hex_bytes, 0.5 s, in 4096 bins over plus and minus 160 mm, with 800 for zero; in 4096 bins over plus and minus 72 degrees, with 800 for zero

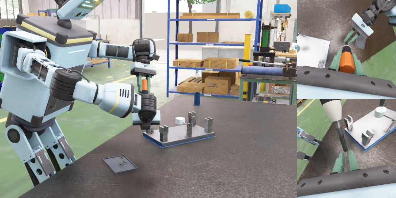R -15 440 1375, -5 64 77, 100 0 7, 15. L -20 296 1463, 4 88 -48, -86 -21 -46, 30. Base. Camera 558, 0 22 97, 100 0 0

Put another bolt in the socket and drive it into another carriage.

7107286E181470671CDE081E7D57608137E2802FFF800800800
